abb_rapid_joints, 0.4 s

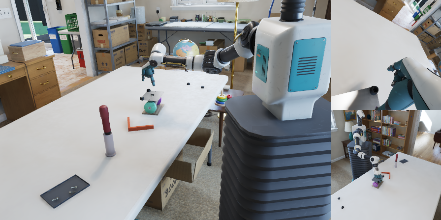R joints 21 56 64 27 -65 43, 423 -732 154, 0 -1 -100, 50 -87 1, 71, tips 15 -13 123, 15 104 124, 6 43 74, -10 40 66, -21 39 59. Torso joints 357. Base. Camera 459 792 682, -8 -90 -43, -99 10 -4
MoveAbsJ [21.0,56.5,63.6,27.4,-65.0,43.0], vmax, fine, tool0;
g_MoveTo 71.2;
Set_thumb [14.8,-12.5,122.8];
Set_index [15.0,104.0,124.2];
Set_middle [6.0,43.4,74.4];
Set_ring [-9.9,40.1,65.8];
Set_little [-21.2,38.9,59.2];
Set_torso [356.6];
Set_base [0.0,0.0,0.0];

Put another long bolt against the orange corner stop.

MoveAbsJ [21.2,57.7,65.0,28.4,-66.6,43.1], vmax, fine, tool0;
g_MoveTo 43.2;
Set_thumb [15.0,9.5,116.0];
Set_index [15.0,90.4,125.1];
Set_middle [5.9,44.0,74.7];
Set_ring [-9.9,40.1,65.9];
Set_little [-21.0,39.1,59.1];
